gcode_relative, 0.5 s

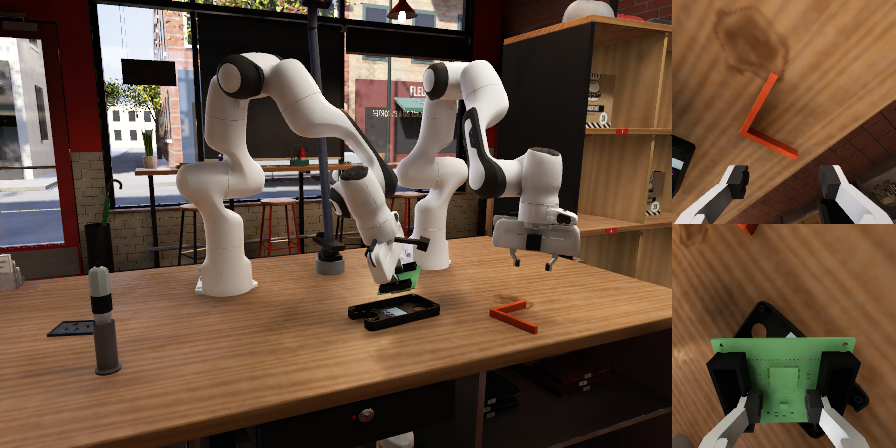R 459 2 120, 0 42 -91, 72 -63 -29, 36. L 571 327 141, 0 -3 -100, 76 65 -2, 60. Camera 1410 -541 451, -91 36 -18, 37 93 0

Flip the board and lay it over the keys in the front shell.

T1 G91 G1 X-16.8 Y15.0 Z-18.1 A-18.9 B-3.7 C36.3 S42.4
T2 G91 G1 X0.3 Y2.3 Z0.5 A0.6 B0.0 C-0.3 S60.3
